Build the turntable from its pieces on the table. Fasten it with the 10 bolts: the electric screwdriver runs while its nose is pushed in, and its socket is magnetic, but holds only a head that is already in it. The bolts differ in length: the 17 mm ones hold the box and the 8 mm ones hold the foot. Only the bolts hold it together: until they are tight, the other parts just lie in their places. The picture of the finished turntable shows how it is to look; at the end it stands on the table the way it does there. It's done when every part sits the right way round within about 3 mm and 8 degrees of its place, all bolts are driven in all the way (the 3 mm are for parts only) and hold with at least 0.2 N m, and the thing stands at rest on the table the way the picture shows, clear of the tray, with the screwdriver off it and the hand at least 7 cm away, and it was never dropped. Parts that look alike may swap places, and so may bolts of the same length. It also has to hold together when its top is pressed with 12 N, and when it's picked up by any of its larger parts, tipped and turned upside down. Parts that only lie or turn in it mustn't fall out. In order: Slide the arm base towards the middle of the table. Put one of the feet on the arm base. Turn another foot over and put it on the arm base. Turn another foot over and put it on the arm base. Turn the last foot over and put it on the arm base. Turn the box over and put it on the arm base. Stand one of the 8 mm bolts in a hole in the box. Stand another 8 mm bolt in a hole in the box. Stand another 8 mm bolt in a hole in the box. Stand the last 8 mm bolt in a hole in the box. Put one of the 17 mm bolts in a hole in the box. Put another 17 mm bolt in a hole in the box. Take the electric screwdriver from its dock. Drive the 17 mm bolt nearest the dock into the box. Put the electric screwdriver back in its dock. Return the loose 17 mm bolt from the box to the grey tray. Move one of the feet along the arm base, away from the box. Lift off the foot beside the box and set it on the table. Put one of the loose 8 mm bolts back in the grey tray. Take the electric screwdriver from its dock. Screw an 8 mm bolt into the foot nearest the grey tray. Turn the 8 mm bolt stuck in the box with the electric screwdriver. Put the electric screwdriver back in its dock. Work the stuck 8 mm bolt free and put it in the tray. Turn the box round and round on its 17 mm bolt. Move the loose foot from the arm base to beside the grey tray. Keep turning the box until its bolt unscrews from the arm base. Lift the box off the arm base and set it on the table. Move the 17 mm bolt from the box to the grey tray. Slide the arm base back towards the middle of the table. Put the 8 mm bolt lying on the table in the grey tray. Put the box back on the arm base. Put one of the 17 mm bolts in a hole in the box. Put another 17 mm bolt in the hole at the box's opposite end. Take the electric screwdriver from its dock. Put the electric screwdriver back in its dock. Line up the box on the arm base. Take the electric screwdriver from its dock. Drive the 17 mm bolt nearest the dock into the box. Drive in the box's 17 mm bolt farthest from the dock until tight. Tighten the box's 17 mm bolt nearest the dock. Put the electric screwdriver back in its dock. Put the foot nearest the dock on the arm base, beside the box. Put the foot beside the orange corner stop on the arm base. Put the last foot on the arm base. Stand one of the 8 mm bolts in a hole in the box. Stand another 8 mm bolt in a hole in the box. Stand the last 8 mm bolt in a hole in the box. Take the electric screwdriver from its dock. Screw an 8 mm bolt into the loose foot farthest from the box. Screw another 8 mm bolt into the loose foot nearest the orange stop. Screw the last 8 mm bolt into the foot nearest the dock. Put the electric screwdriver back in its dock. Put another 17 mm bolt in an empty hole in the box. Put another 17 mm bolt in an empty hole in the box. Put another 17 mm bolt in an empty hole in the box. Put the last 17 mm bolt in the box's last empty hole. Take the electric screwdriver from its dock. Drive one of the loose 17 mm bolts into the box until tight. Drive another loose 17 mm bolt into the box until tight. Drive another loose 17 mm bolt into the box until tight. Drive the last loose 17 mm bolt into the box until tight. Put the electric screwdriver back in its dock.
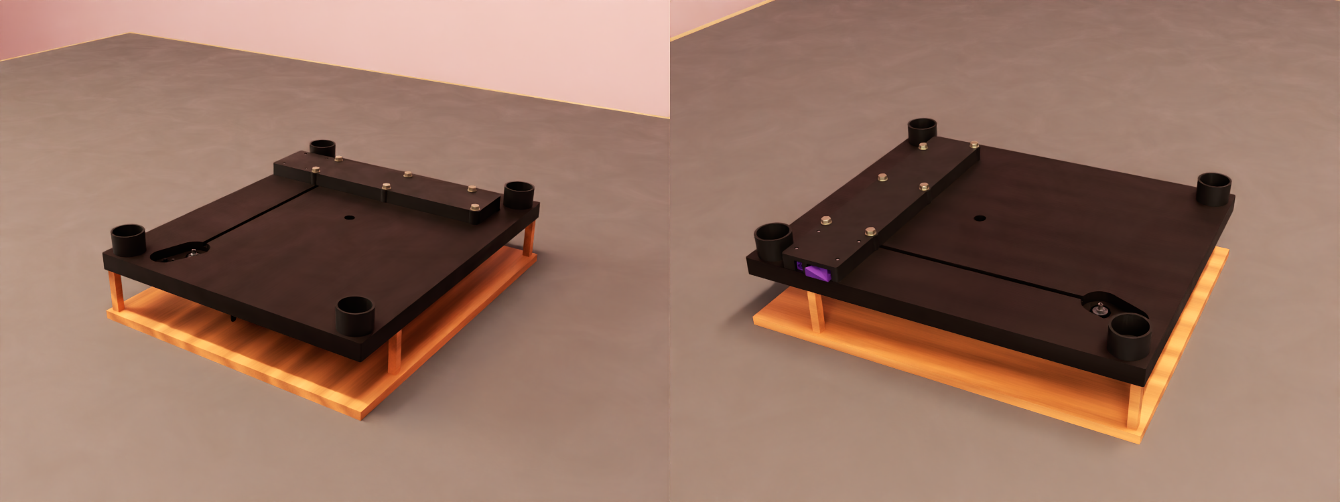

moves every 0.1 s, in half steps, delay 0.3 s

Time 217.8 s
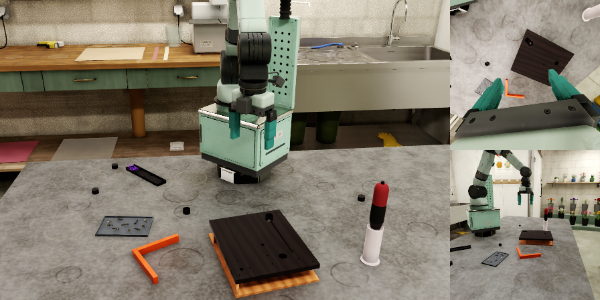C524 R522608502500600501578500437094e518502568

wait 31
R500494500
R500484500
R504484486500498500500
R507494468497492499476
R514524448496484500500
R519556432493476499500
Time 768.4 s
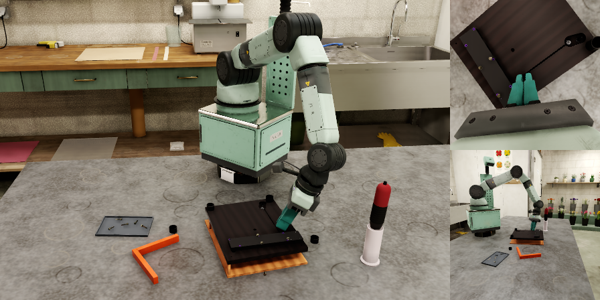C524 R542664494459591509520499598006e550544534

R397470517500510500500
R391482518500510500500
R390492516502510499500
R391496515502510499500
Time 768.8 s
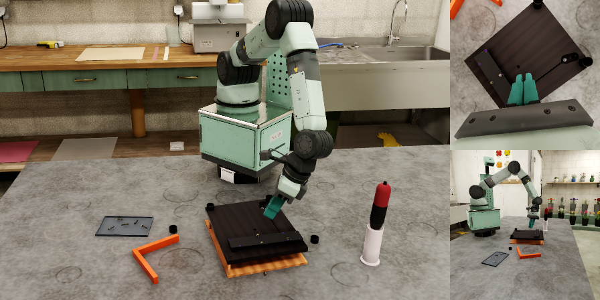C524 R529655496459591510523500597006e541534536

R386498518500512500500
R390498516497512499500
R390498516500512500500
R387498515500514500500
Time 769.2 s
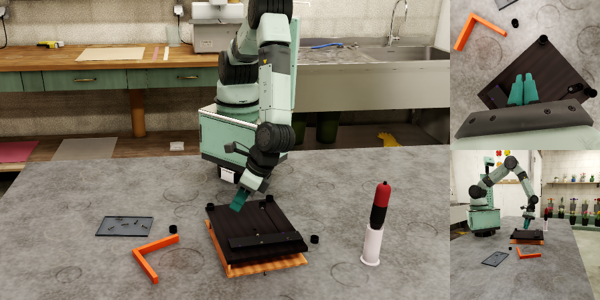C524 R503654500461591514532499595006e528531535

R385502516500514500500
R387502515498512501500e441506497
R385506516501512502500
R391508513501512502500
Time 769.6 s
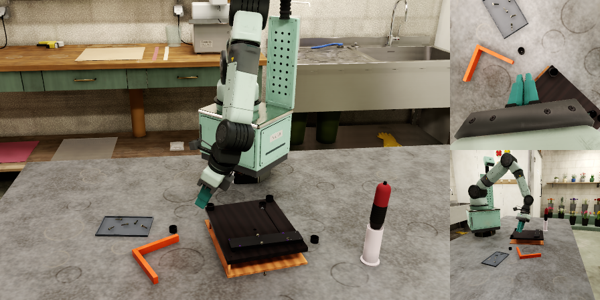C524 R483653502463591517539499592006e515530534

R390516516501512502500
R393524514498510501500
R399542513498510501500
R410560512501510502500
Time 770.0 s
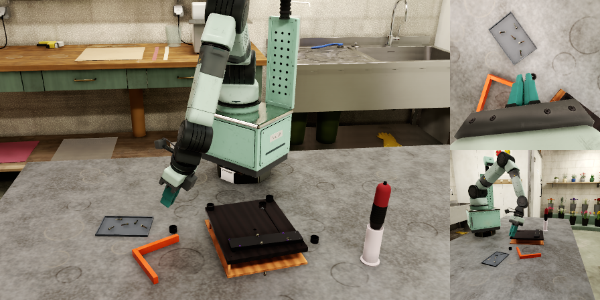C524 R460655506464591521548499588006e501534533

R432572510501508502500
R449576508
R468568504498502501500
R485550502
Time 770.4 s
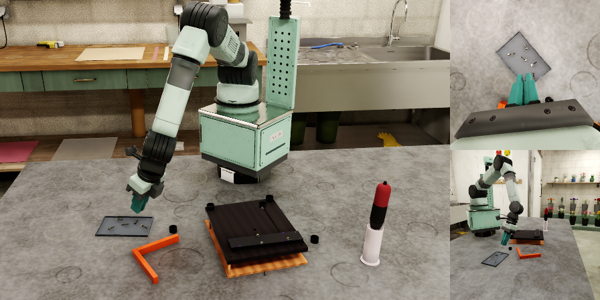C524 R440664508465591524554499584006e488545530

R495528498500502500500
R500512500
hold
hold
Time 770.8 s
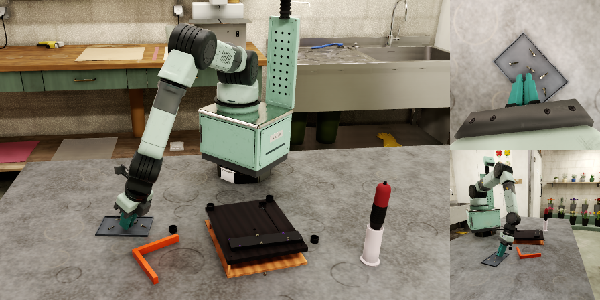C524 R434677509465591524555499583006e484555527

hold
hold
hold
hold
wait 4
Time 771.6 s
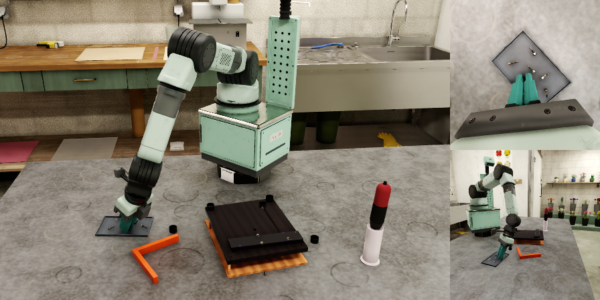C524 R435678509465590525556499583006e484555527

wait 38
R500500500500500500514
R500500500500500500506
hold
hold
hold
hold
hold
R497498499
R497494499
R500486500
R500480500
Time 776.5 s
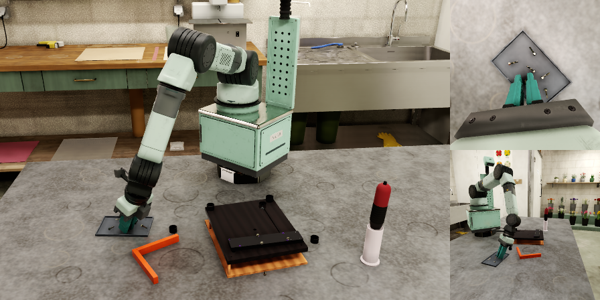C524 R435678509465590525556499583012e484555527

R500476500
R503474501
R517464497498498501500
R535456492497498499540
